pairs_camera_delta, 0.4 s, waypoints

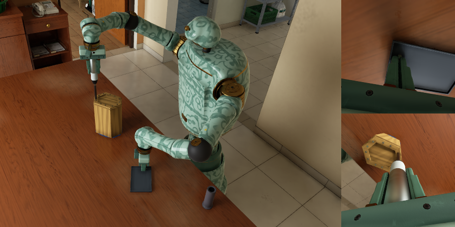R -358 -200 1427, -9 78 62, -96 9 -25, 31. L -129 259 1459, -9 78 62, 6 63 -78, 2. Base. Camera 1133, 9 -78 -62

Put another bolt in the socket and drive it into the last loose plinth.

R: position x=-1 y=+1 z=-1 rotation rx=-0.4 ry=+0.2 rz=-0.3 grip=-31 | L: position x=-1 y=+0 z=+0 rotation rx=+0.1 ry=+0.1 rz=-0.1 grip=+3
